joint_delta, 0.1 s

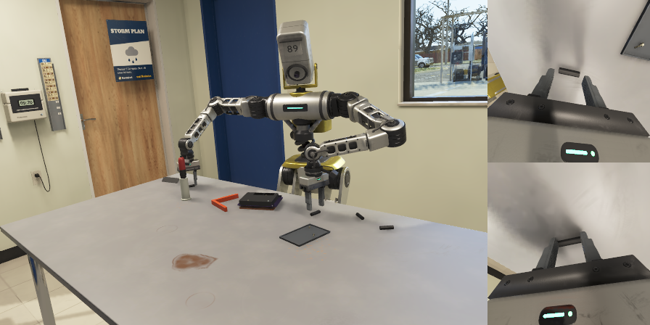R joints 75 105 -110 99 88 -55 -59, 227 -561 22, 1 0 -100, 79 -61 1, 43. L joints 66 49 -90 117 68 -81 136, 359 179 40, 0 0 -100, 92 -39 -1, 54. Torso joints 392. Base. Camera 1635 713 549, -81 -54 -23, -53 84 -9

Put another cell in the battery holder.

R500500500500500499500492 L495496497495492505500500 B500500500
